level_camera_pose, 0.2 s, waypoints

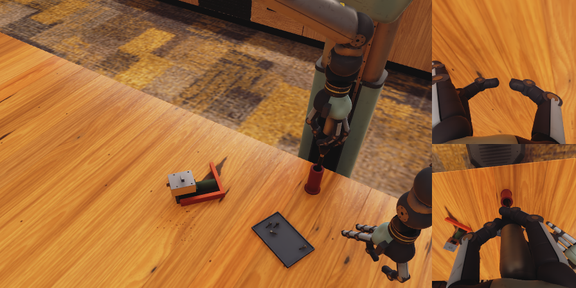R 288 711 784, -3 100 -3, 84 1 -55, 26, tips 0 -11 144, 23 1 144, 0 32 147, -23 -1 143. L 395 866 494, -3 100 5, 46 6 -88, 16, tips 0 18 129, 23 -101 131, 0 -16 130, -23 -102 129. Base. Camera 1679, 0 69 73, 100 0 0
R572678446497600497584501445026t500500500i500500500m500500500r500500500 L599716374497600505546506412016t500500500i500500500m500500500r500500500 B500500500

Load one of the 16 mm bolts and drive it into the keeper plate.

R572672446497600498584502445011t500519489i500500501m500479494r500499500 Li500497497
